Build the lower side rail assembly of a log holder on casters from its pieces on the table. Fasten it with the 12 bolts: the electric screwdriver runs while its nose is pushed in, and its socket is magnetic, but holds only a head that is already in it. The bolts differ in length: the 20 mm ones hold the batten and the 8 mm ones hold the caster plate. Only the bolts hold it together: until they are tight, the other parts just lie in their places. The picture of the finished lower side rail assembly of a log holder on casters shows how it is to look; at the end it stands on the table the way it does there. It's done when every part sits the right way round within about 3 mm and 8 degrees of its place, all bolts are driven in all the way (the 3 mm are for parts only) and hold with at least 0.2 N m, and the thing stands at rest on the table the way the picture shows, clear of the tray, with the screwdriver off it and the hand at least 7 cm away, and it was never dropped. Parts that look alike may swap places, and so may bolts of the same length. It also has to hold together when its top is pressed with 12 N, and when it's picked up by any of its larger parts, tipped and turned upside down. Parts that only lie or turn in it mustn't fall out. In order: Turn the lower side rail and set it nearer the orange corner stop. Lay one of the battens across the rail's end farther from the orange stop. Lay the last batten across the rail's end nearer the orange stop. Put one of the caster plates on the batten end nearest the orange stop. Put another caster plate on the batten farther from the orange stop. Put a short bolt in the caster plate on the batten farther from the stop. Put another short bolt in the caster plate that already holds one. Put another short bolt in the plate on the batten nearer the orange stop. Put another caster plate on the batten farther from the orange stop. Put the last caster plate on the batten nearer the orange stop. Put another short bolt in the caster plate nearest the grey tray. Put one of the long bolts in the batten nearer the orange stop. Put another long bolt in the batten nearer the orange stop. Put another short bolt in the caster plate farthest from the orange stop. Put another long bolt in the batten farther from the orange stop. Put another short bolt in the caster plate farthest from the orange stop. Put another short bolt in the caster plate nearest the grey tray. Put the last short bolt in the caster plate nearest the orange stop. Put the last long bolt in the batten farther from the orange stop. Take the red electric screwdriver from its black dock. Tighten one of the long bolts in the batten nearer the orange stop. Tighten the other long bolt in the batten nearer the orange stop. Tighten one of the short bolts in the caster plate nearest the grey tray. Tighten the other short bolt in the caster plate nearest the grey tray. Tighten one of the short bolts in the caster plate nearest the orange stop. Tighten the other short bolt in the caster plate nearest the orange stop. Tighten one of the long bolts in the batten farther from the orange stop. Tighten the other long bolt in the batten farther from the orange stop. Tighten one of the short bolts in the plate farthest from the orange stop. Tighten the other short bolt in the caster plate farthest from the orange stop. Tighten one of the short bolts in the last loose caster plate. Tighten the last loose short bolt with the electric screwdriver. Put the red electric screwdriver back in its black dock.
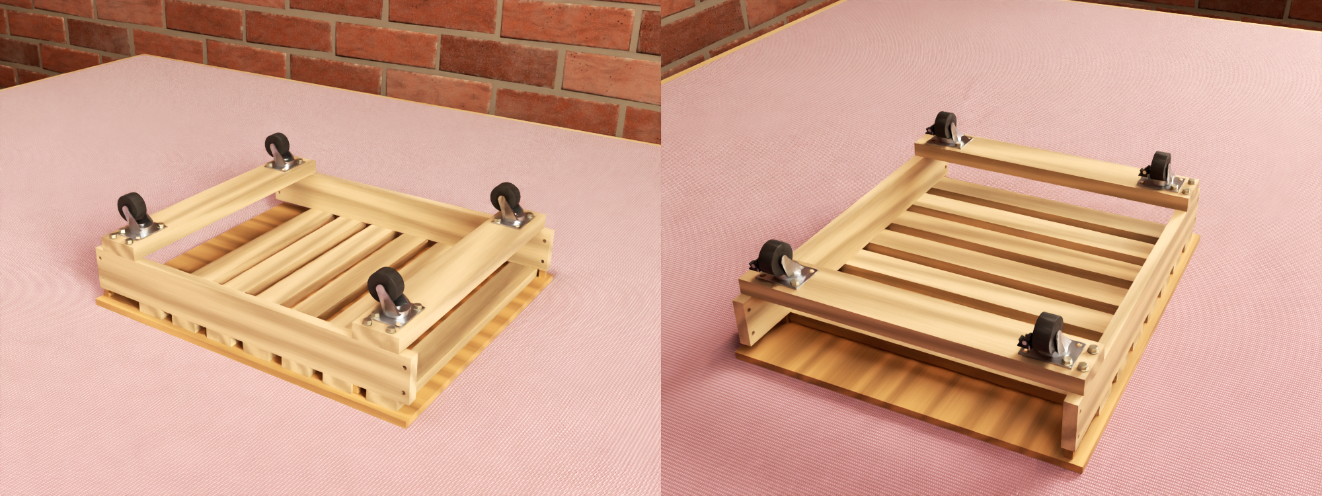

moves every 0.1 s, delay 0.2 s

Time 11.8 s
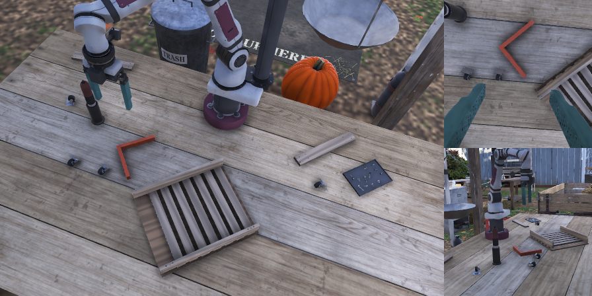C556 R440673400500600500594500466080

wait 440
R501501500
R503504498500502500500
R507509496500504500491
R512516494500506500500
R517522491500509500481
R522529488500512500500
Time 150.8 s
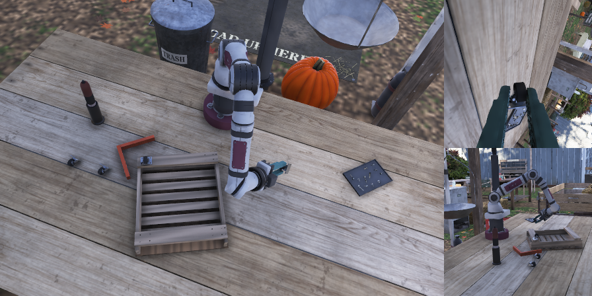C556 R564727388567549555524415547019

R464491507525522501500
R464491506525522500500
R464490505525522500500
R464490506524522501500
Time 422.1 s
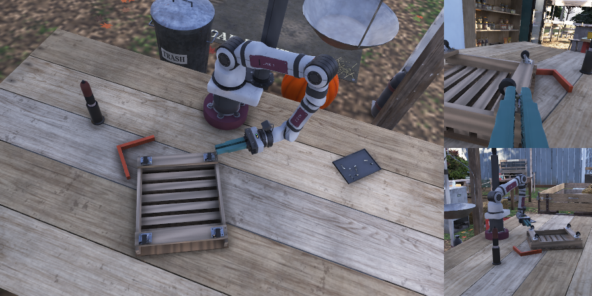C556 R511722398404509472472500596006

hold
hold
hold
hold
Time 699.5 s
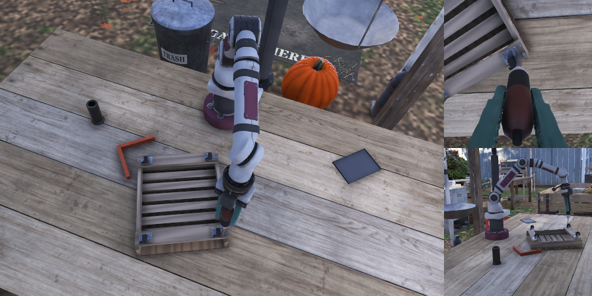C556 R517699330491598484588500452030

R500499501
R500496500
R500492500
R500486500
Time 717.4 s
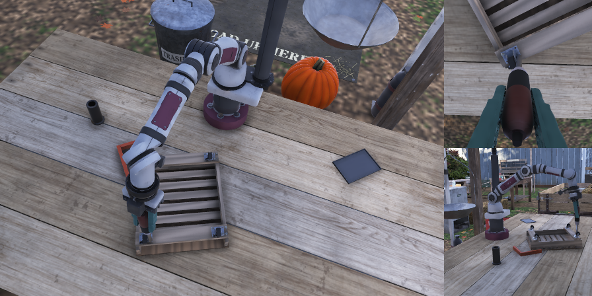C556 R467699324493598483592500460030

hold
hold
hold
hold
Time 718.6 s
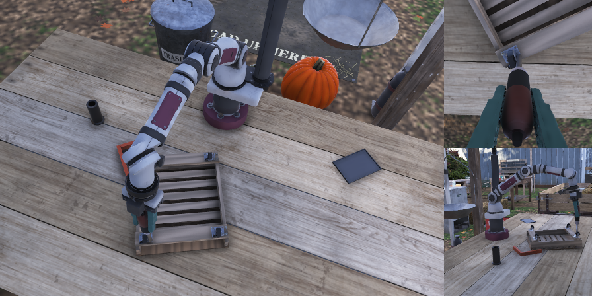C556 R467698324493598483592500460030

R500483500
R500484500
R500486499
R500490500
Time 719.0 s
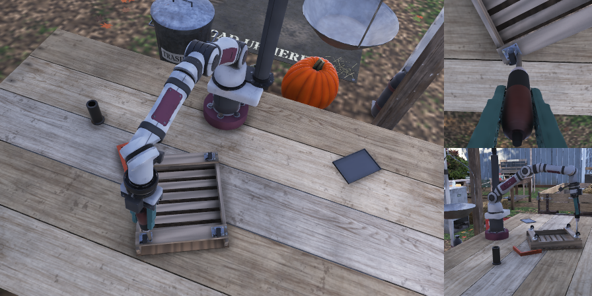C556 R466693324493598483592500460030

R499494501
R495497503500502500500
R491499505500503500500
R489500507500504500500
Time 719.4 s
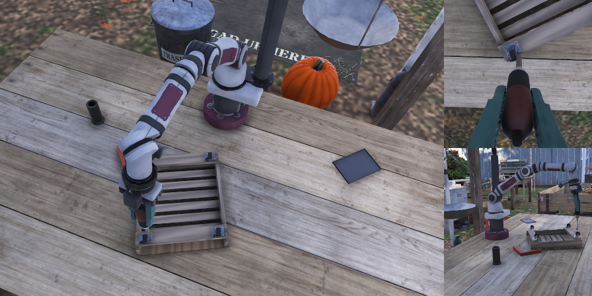C556 R466689324493598483592500460030

R488500507500504500500
R489499506500504500500
R491499505
R494499503501502501500
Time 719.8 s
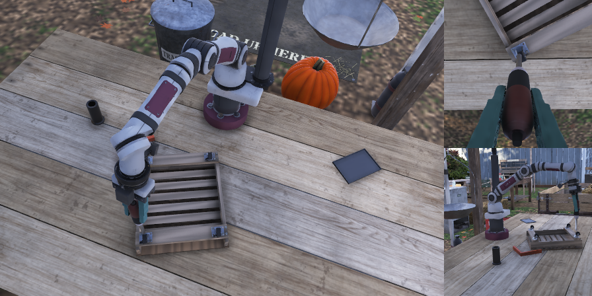C556 R462689327492598484589500455030

hold
R500499500500500500500
hold
hold
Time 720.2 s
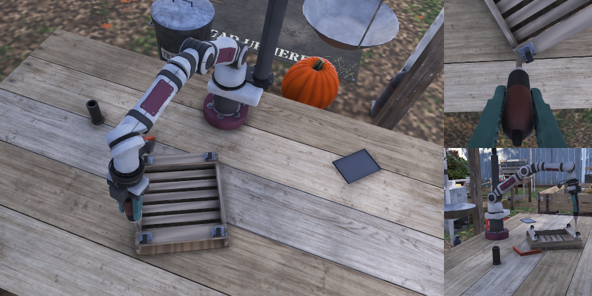C556 R459689328491598485588501452030

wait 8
R500501500
R500506500
R500510500
R500512500
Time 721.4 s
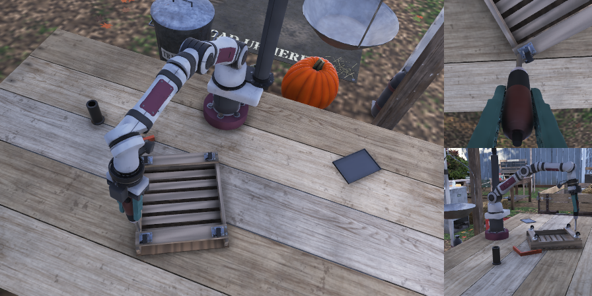C556 R459689328491598485588500452030

R500511500
R500509501
R500507500
R501505500
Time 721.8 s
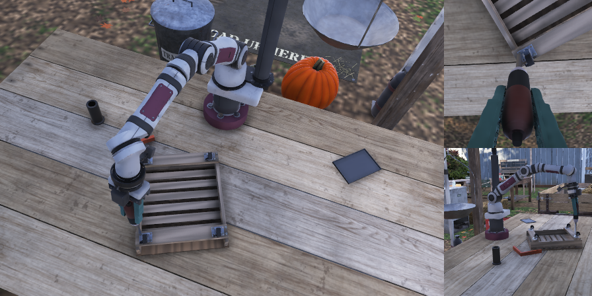C556 R459694328491598485588500452030

R501504500
R500503500
R501502501
R502502501
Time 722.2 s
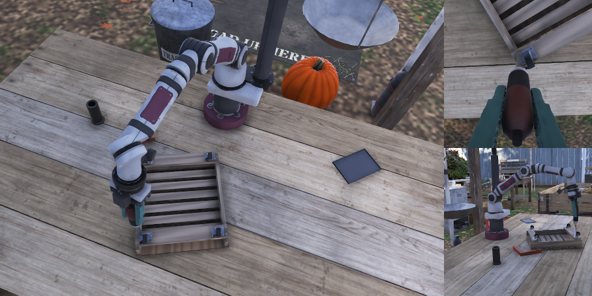C556 R459697328491598484588500452030

R503501501
R502500501
R501499501
hold
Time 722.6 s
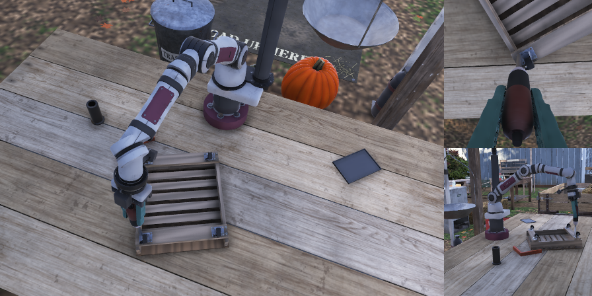C556 R460697328491598484588501452030

R501498501
hold
R501497500
hold
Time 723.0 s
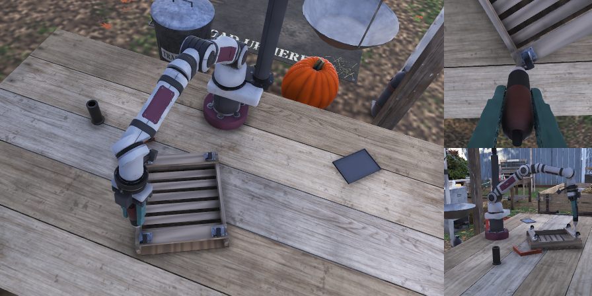C556 R460697328491598484588501452030

R500498500
hold
R499499500
R499501500
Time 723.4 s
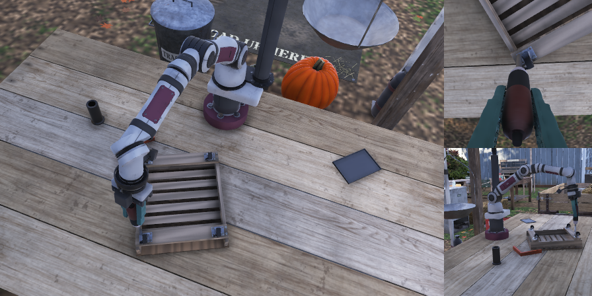C556 R460696328491598484588501452030

R499502500
R500504500
R500505500
R500506501
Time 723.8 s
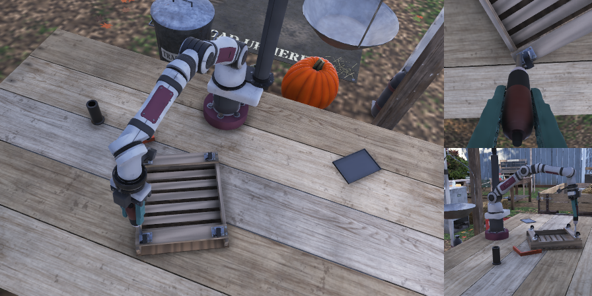C556 R459696328492598485588500452030

R500507501
R501508500
R501509500
hold
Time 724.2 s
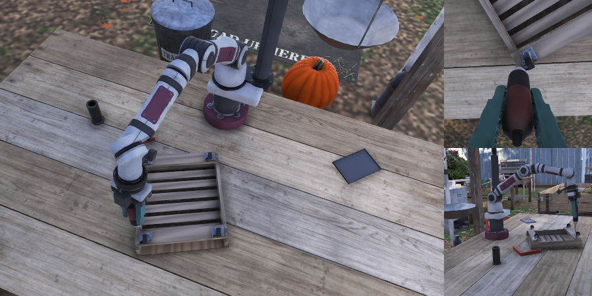C556 R459697328491598484588500452030

R500504501
hold
R501504501
hold
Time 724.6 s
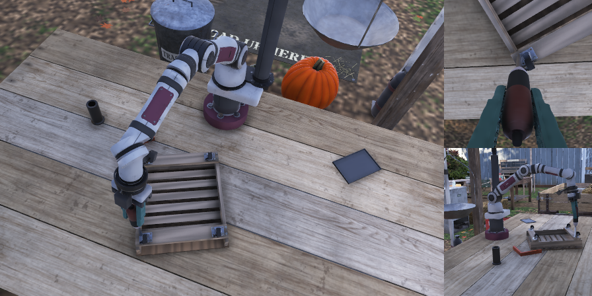C556 R459698328491598484588500452030

R500504501
hold
hold
hold
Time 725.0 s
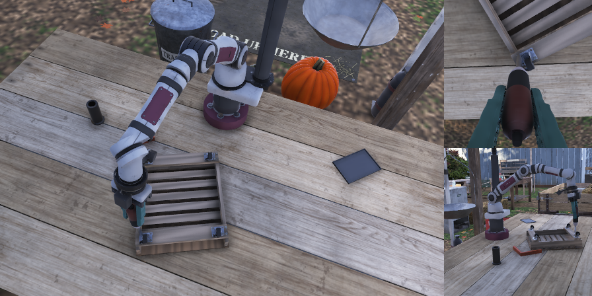C556 R459698328491598484588500453030

R500505501
hold
R500506501
hold
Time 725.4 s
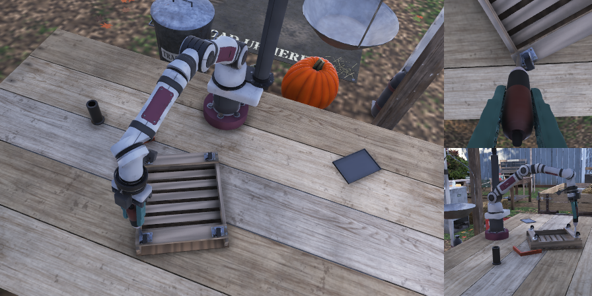C556 R459698328491598484588500452030

hold
hold
hold
hold
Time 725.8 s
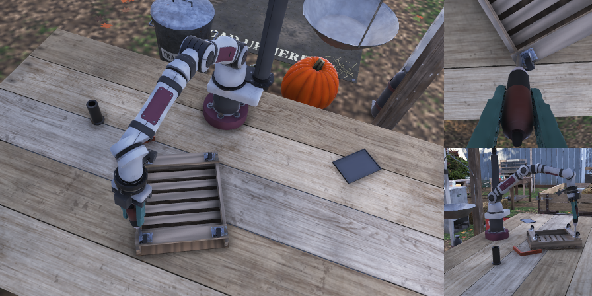C556 R459699328491598484588500452030

hold
hold
R500505501
hold
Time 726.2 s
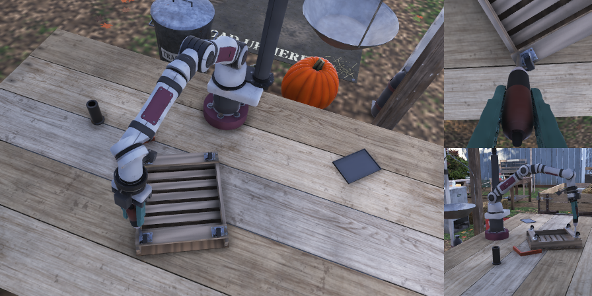C556 R459699328491598484588500452030

R500506501
hold
hold
hold
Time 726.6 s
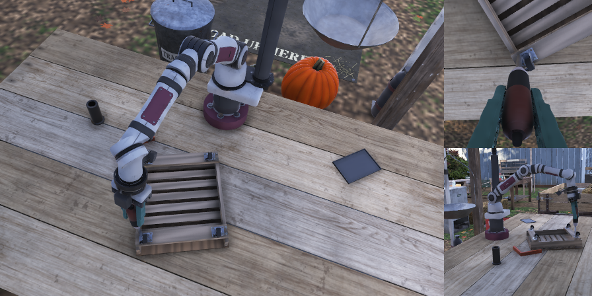C556 R459699328492598484588500452030

hold
hold
hold
hold
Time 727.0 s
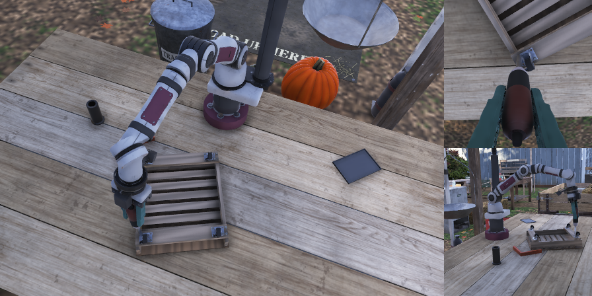C556 R459699328492598484588500453030

hold
hold
hold
hold
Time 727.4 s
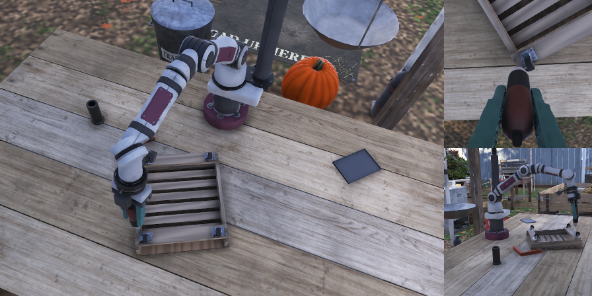C556 R459699328492598484588500452030

hold
hold
hold
hold
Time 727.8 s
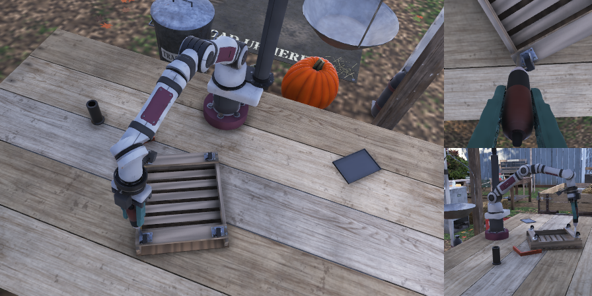C556 R459699328492598484588500452030

hold
hold
hold
hold
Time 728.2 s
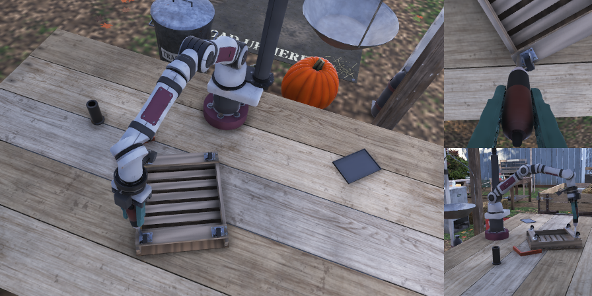C556 R459699328492598484588500452030

hold
hold
hold
hold
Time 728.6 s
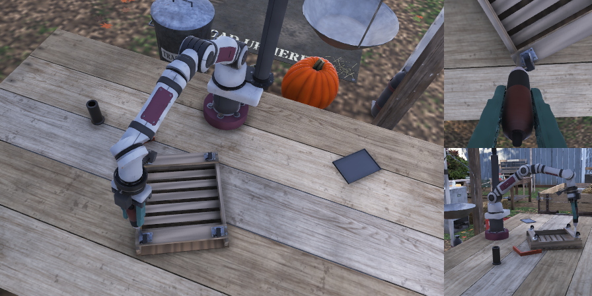C556 R459699328492598484588500452030

hold
hold
hold
hold
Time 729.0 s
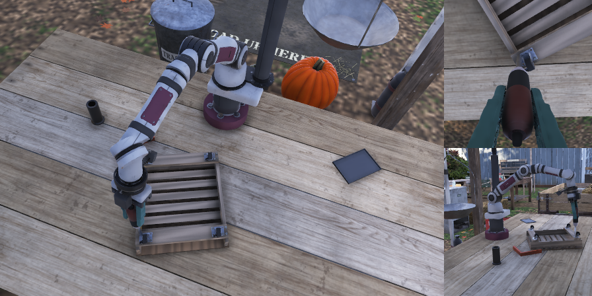C556 R459699328492598484588500452030

hold
hold
hold
hold
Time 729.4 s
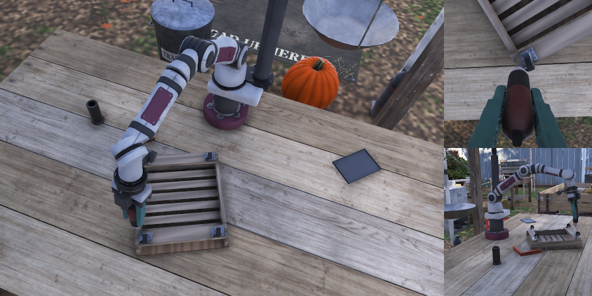C556 R459699328492598484588500452030

hold
hold
hold
hold
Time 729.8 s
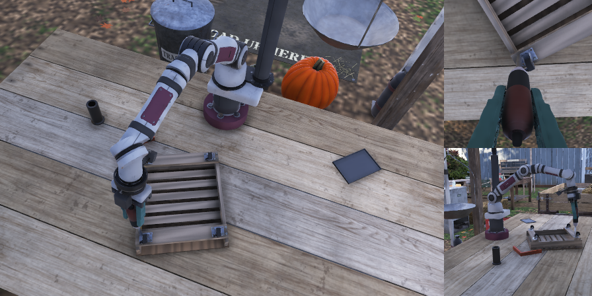C556 R459699328492598484588500452030

hold
hold
hold
hold
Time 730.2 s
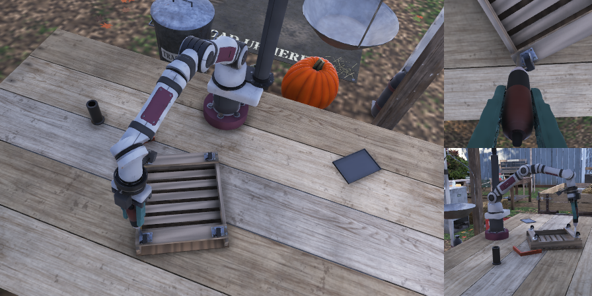C556 R459699328492598484588500452030

hold
hold
hold
hold
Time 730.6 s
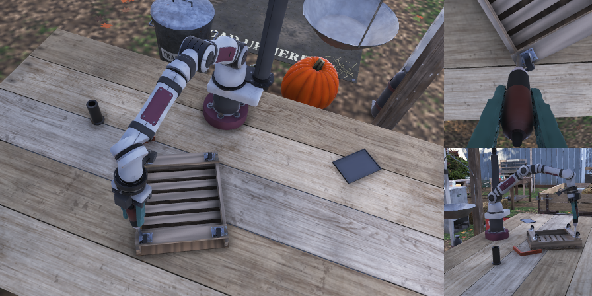C556 R459699328492598484588500452030

hold
hold
hold
hold
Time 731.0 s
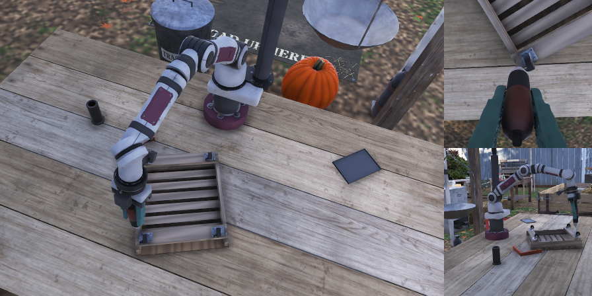C556 R459699328492598484588500452030

hold
hold
hold
hold
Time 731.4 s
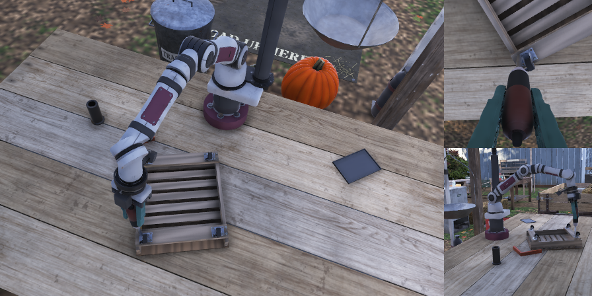C556 R459699328492598484588500452030

hold
hold
hold
hold
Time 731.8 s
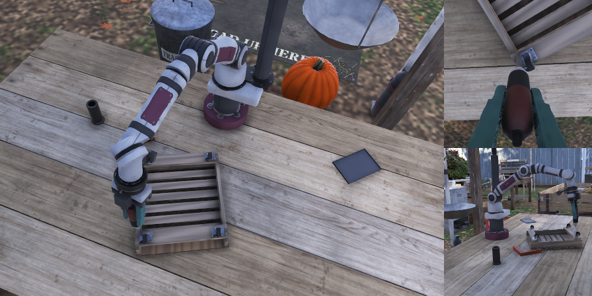C556 R459699328492598484588500452030

hold
hold
hold
hold
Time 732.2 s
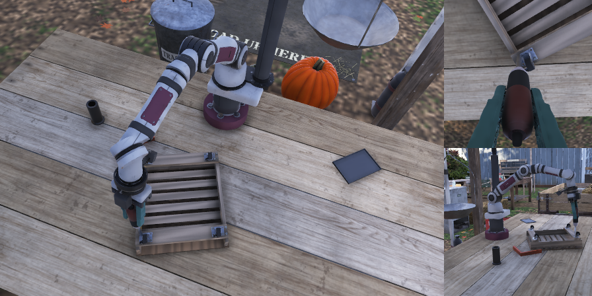C556 R459699328492598484588500452030

hold
hold
hold
hold
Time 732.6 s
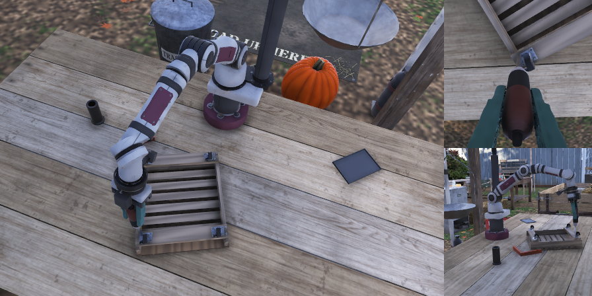C556 R459699328492598484588500452030

R501505501
R501503500
R500500500
R500496500
